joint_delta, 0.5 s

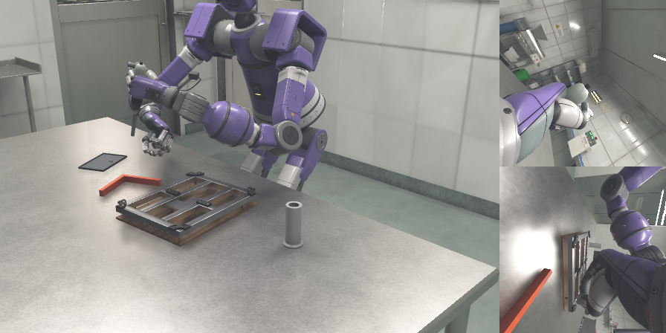R joints 63 33 -49 110 62 -43 -83, 525 23 98, 76 31 -57, -38 93 0, 0, tips 18 40 106, 19 53 108, 6 44 70, -10 41 63. L joints 60 20 -22 101 115 -34 30, 540 -14 354, -23 -91 34, -97 21 -11, 0, tips 35 -65 102, 20 -39 66, 5 -38 66, -10 -35 60. Torso joints 385. Base. Camera 1412 1287 636, -67 -65 -35, -69 72 -1

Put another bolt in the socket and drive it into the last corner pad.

R500500500501499500501501t500500499i500499499m500500500r500500500 L499512493509490512517500t499499499i501492491m500491492r499491493
